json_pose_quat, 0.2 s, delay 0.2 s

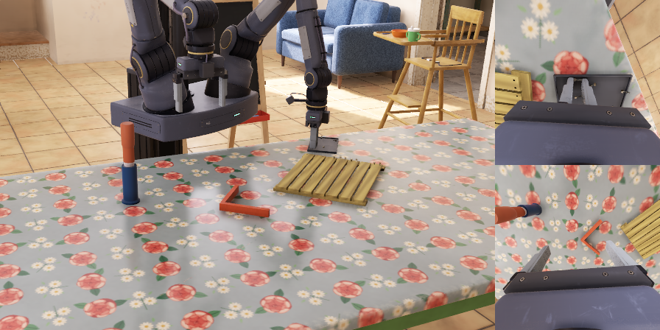R 433 -372 1022, 0 0 -100, 34 94 0, 110. L 412 184 775, 0 0 -100, -42 91 0, 16. Base. Camera 1514 -1470 1446, -60 72 -36, 76 65 2
{"right": {"position": [0.433, -0.372, 1.022], "rotation": [0.001, 0.173, 0.985, 0.001], "gripper": 0.110}, "left": {"position": [0.412, 0.184, 0.775], "rotation": [0.001, 0.215, -0.977, 0.001], "gripper": 0.016}, "base": [0.000, 0.000, 0.000]}

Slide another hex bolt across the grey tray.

{"left": {"position": [0.411, 0.187, 0.781], "rotation": [0.002, 0.236, -0.972, 0.000], "gripper": 0.012}}
